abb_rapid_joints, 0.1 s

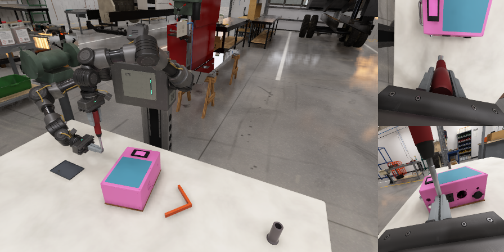R joints 71 44 -103 102 2 28 -117, 498 -55 150, 0 99 -16, 100 0 0, 2. L joints 128 -9 -111 80 -69 41 83, 498 -45 323, 0 0 -100, 99 -12 0, 35. Torso joints 687. Base. Camera 1212 567 838, -83 -19 -53, -25 97 4
T_ROB_R: MoveAbsJ [71.1,43.9,-103.4,102.2,1.5,28.0,-117.0], vmax, fine, tool0;
T_ROB_R: g_MoveTo 1.8;
T_ROB_L: MoveAbsJ [128.2,-9.2,-111.4,80.2,-69.0,41.5,83.0], vmax, fine, tool0;
T_ROB_L: g_MoveTo 34.7;
Set_torso [686.5];
Set_base [0.0,0.0,0.0];

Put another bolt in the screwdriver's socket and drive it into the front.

T_ROB_R: MoveAbsJ [71.1,44.3,-103.4,102.5,1.6,28.1,-117.1], vmax, fine, tool0;
T_ROB_R: g_MoveTo 0.2;
T_ROB_L: MoveAbsJ [128.2,-8.9,-111.2,80.6,-68.7,41.3,82.5], vmax, fine, tool0;
T_ROB_L: g_MoveTo 22.1;
Set_base [0.1,0.0,0.0];
